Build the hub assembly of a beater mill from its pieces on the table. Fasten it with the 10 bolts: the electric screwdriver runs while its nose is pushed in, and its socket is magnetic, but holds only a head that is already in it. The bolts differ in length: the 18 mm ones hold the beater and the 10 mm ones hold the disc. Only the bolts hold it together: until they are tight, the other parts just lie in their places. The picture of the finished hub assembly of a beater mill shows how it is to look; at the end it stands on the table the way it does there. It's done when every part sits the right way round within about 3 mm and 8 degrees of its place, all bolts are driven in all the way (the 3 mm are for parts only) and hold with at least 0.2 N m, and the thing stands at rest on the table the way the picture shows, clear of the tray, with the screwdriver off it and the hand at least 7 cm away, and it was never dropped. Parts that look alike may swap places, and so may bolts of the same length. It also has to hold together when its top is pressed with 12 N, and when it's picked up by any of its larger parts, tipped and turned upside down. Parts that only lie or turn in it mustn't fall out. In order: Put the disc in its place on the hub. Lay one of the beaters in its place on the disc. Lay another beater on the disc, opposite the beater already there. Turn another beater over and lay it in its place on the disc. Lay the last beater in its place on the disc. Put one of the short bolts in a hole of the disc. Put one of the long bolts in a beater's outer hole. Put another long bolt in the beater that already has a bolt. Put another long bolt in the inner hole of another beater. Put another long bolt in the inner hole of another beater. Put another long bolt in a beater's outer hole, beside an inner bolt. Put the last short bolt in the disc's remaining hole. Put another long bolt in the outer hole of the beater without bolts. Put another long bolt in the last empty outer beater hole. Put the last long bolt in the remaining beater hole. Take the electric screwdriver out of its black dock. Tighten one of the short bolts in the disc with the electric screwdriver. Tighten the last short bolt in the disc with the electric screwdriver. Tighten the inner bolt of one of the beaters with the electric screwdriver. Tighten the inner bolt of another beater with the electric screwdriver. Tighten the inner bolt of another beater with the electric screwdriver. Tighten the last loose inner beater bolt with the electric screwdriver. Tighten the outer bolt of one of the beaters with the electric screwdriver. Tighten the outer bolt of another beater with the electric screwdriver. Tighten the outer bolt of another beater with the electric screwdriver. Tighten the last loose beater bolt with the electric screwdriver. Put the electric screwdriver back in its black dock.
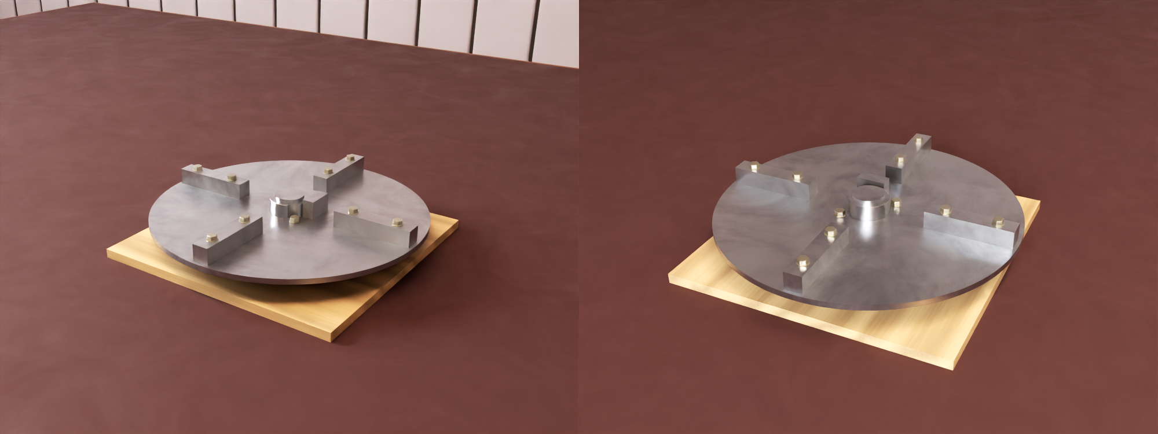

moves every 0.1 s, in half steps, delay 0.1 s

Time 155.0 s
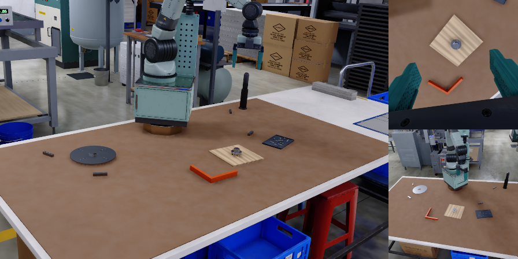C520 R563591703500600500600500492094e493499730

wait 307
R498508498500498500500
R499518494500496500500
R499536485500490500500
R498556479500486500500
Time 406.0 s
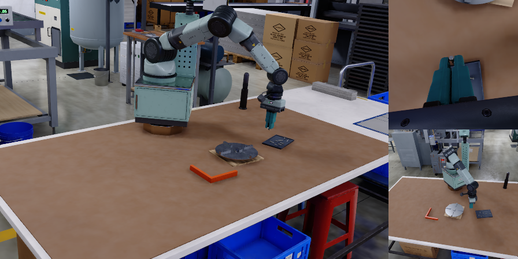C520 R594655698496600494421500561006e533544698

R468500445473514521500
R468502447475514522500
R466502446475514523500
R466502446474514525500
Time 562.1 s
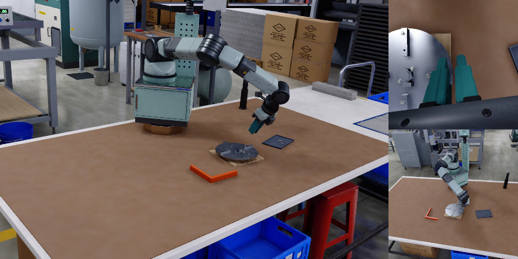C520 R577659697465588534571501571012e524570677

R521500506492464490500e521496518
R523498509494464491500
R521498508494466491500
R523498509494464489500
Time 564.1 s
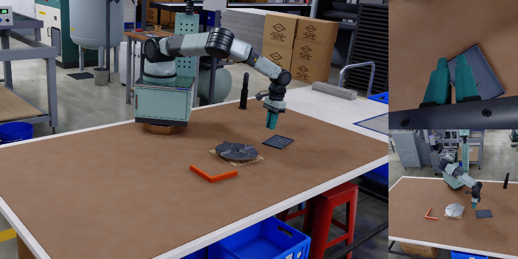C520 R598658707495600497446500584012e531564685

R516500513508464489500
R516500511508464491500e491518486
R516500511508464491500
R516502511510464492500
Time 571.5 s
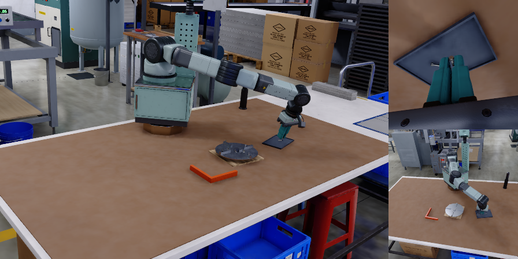C520 R613670718484595526415500447006e545596698

R467454473471500484500
R463454470469498481500
R463462470469498481500e457432463
R463466470469498481500
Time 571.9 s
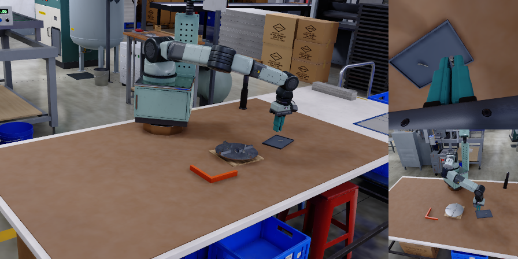C520 R606661711497600504415500447006e535580685

R465474472469500481500
R465484472469500481500
R465492472469500483500
R463496472469498483500e480462496
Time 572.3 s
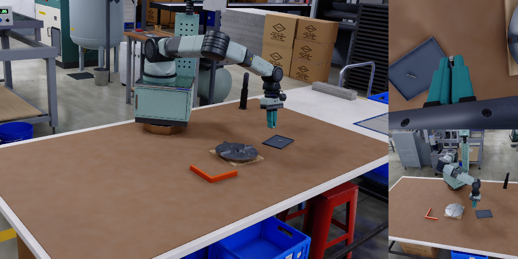C520 R598656705511597481415499447006e527566680

R462498474469498481500
R462500476469500481500
R462500476469500481500
R464502474469500481500
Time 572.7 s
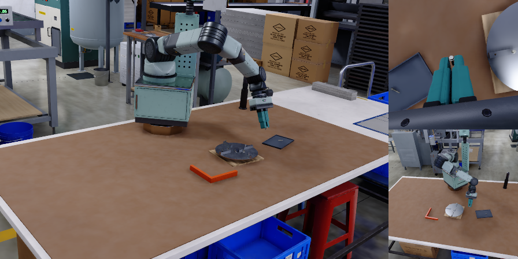C520 R590655700525588459416499446006e524559680

R462508474469500481500e504510499
R462518476467498481500
R464526478469498481500
R465536481469500480500
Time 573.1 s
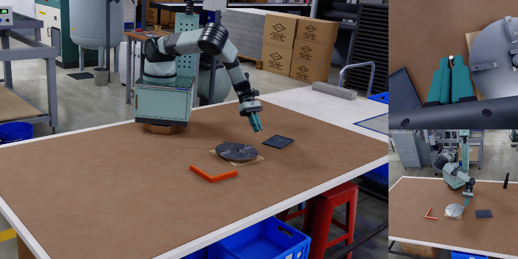C520 R582658694537572441416498445006e524560680

R467540481473500482500
R475538485478500485500
R482534490484500491500
R489526496491500496500e508538500
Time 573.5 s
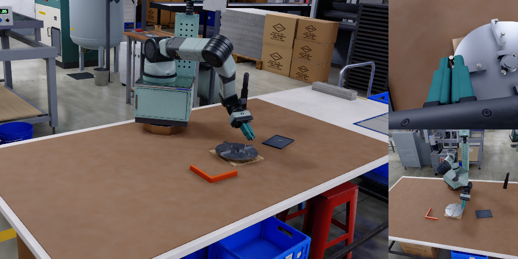C520 R576666691545555430416499446006e530571681

R494516499496500497500
hold
hold
hold
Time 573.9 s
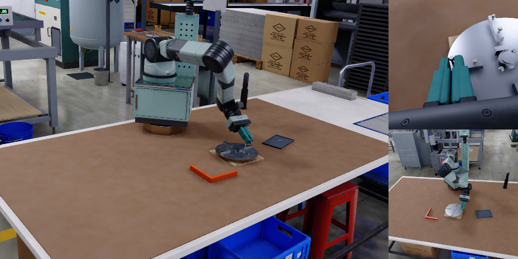C520 R575669690546553428416499446006e531577681

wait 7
R500502500
R500504500
R500504500
R500504498
R500504498
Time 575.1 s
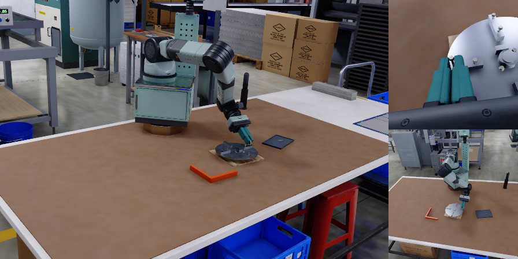C520 R575669690546553428416499446006e531577681

R500504500
hold
R500502500
R500502500
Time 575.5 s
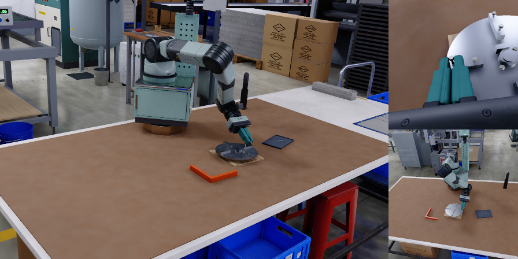C520 R575670690546553428416499446006e531578681

R500502500
R500502500
hold
R500502500
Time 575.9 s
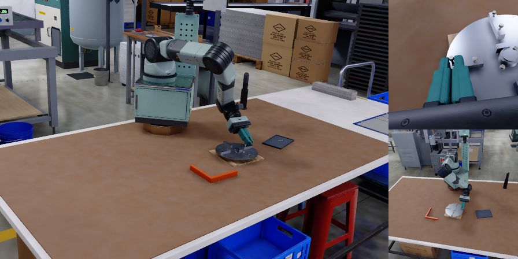C520 R575671690546553428416499446006e531578681

hold
R500502500
R500502500
R500504500
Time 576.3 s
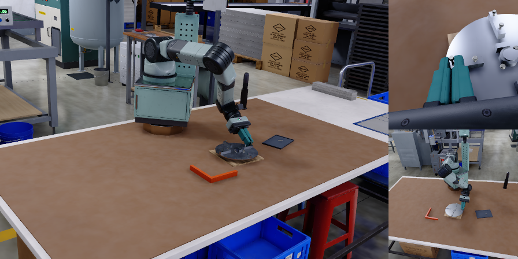C520 R575671690546553428416499446006e531579681

R500504500
hold
hold
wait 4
R500500500500500500514
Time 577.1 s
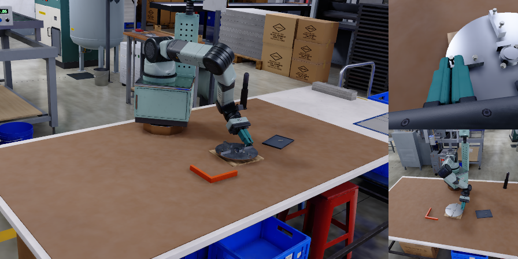C520 R575672690546553428416499446006e531579682

R500500500500500500506
hold
hold
hold
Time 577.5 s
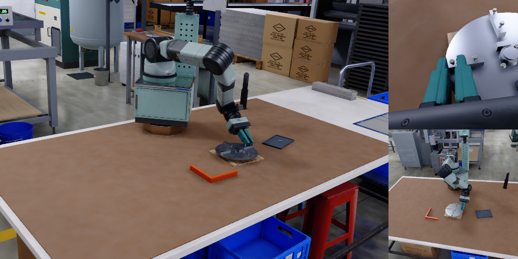C520 R575672690546553428416499446012e531579682

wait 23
R500496500
R500490500
R502480502502498502500
R505468503504496503500
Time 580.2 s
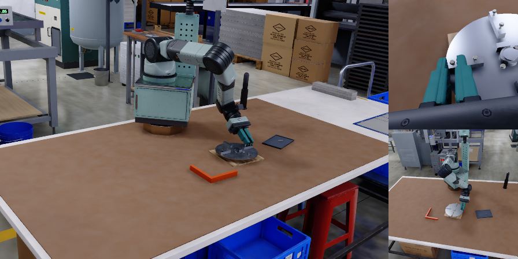C520 R575671690546553428416499446012e531578682

R513460509509494506500
R521460517514488511500e477442493
R530468524520484514500
R535478528523480517500
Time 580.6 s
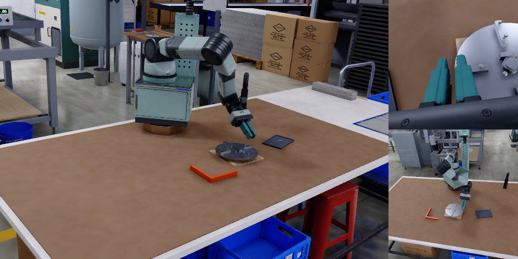C520 R577663692547559434419499441012e528568681

R539486530525478519500
R536492532524478521500
R538496532524478523500
R538496532522478525500
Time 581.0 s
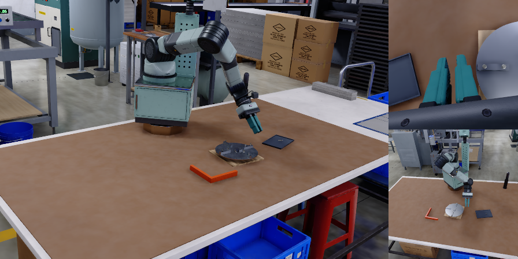C520 R585660699546575453429499429012e524557681

R538496534522478525500
R536496534522478525500e507482516
R536496534520478524500
R536496534517478526500
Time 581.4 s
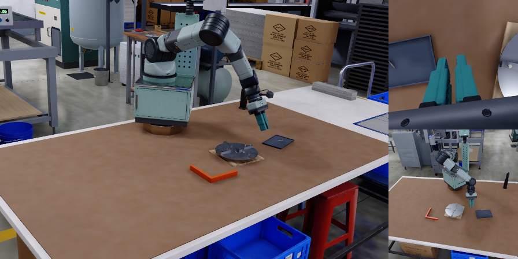C520 R593659706536589473442499419012e525551685

R536496534517478526500
R536498536517478528500e525536505
R535504538514478529500
R535512538514476529500
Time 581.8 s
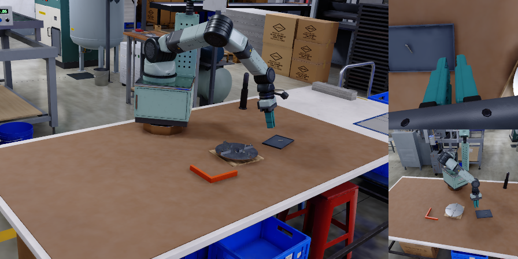C520 R601658713521597489456499410012e530554688

R535522538512476529500
R535532538510478531500
R533540539508478530500
R533544537509480528500
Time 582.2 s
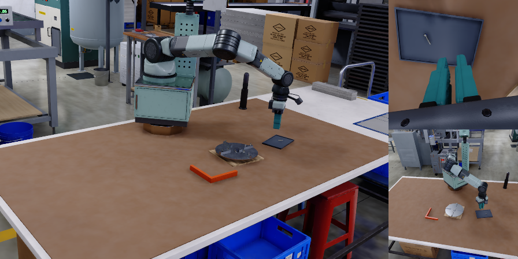C520 R609663722499600500472500404012e541569694

R530544533507482524500
R523542525504486519500
R513532515500492512500
R507522507499496506500
